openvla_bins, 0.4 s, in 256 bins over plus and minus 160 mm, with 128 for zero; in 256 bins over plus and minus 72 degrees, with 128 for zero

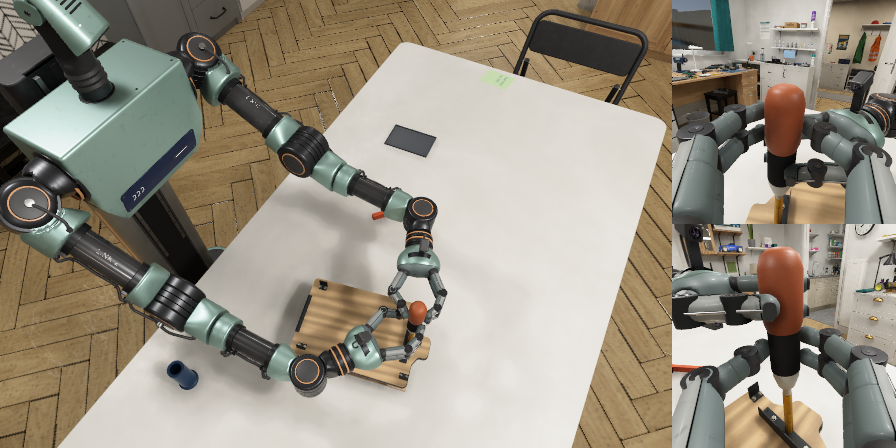R 157 204 911, 90 -39 21, 44 73 -52, 23, tips 0 -20 145, 12 20 146, -12 20 146. L 161 176 880, -13 82 -55, -99 -9 11, 27, tips 0 22 144, 12 -22 146, -12 -22 146. Base. Camera 1088, -5 -56 -83

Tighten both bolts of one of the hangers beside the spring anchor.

122 127 129 128 128 128 15 128 128 128 128 128 128 128 128 128 122 127 129 128 128 128 24 128 128 128 128 128 128 128 128 128 128 128 128
